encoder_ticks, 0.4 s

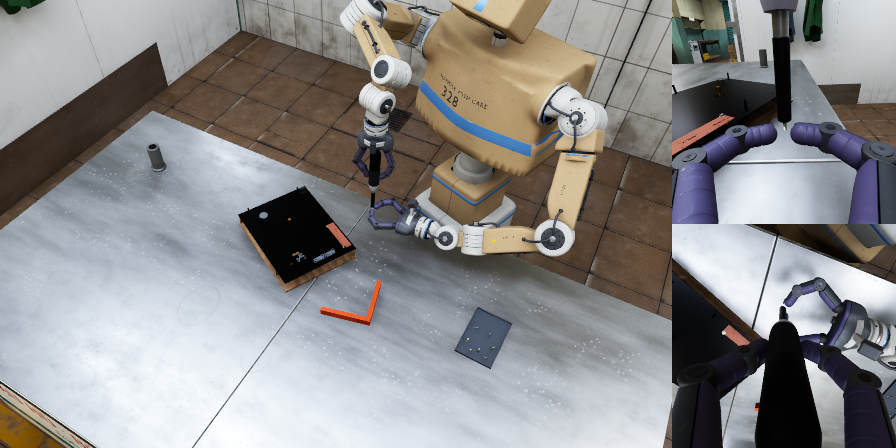R joints 124 -3 -112 83 -68 34 51, 400 -49 216, 0 3 -100, -58 81 2, 22, tips 0 -19 145, 0 19 146. L joints 35 26 -77 88 3 15 129, 401 -51 78, 34 -94 -4, -94 -34 0, 10, tips 0 13 130, 0 -13 131. Torso joints 451. Base. Camera 1196 727 1270, -43 -50 -75, -76 65 0
3460,2012,771,2987,1273,2440,2628,22,0,-19,145,0,19,146,2447,2348,1176,3048,2078,2217,3515,10,0,13,130,0,-13,131,451,0,0,2048

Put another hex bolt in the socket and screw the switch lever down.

3474,2027,771,2985,1259,2454,2625,7,0,9,130,0,-21,123,2460,2384,1181,3105,2061,2178,3516,10,0,13,130,0,-13,130,452,0,0,2048
